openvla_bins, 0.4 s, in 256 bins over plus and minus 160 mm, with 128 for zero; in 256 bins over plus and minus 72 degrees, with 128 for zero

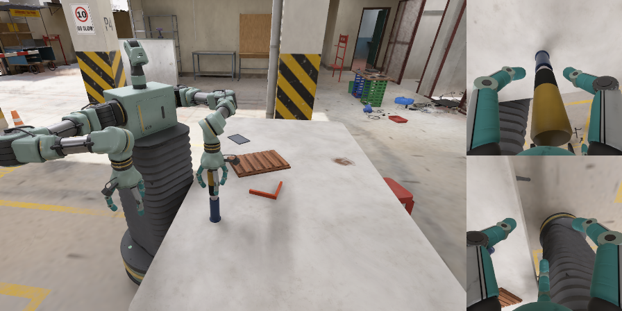R -345 166 831, 0 88 47, -74 -32 59, 96, tips 0 -56 147, 48 28 147, -49 28 147. L -74 117 933, 1 91 41, 25 40 -88, 66, tips 0 41 147, 35 -20 146, -36 -21 147. Base. Camera 702, 0 -88 -47

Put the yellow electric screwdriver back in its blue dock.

128 128 128 128 128 128 172 128 128 128 128 128 128 128 128 128 127 82 104 128 128 128 146 128 132 128 132 126 128 125 127 128 128 128 128
